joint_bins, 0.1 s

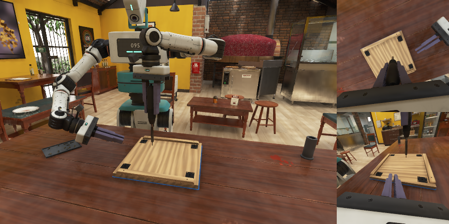R joints 49 24 -66 58 -53 70 -83, 466 6 74, -24 89 -40, 96 14 -26, 7. L joints 89 33 -83 88 -91 97 35, 507 157 227, 0 0 -100, -35 -94 0, 30. Torso joints 391. Base. Camera 1165 294 440, -94 -11 -31, -11 99 1

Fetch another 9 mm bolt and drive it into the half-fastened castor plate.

135 140 120 143 120 124 160 17 128 130 128 118 126 126 103 2 128 128 128 128
